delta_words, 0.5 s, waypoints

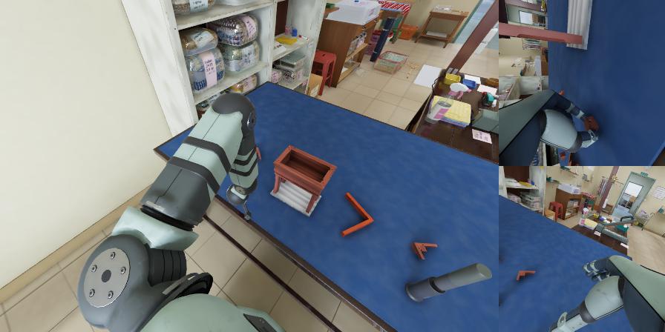R 686 360 -36, -39 87 32, 64 0 77, 81, tips 13 -10 103, 18 89 104, 3 89 105, -11 90 102. L -34 670 475, -40 84 37, -68 0 -73, 8, tips 13 -25 105, 13 -54 106, 5 -37 57, -9 -34 51. Base. Head 39 48. Camera 1443, 0 74 67, 100 0 0

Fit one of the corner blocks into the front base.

R right 0 L up 32 near 1 tipnear 1 ccw 1 close 8t500494499i500505499m500500501r500499500 B500500500
